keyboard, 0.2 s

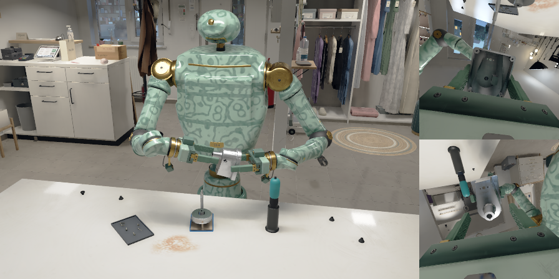R 8 485 1149, 95 26 15, -16 0 99, 86. L 75 523 1160, -99 1 -16, 16 1 -99, 74. Base. Camera 735, 0 35 94, 100 0 0

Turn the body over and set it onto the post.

R> a31 r8 s5 L> a1 w1 k1 l1 x10
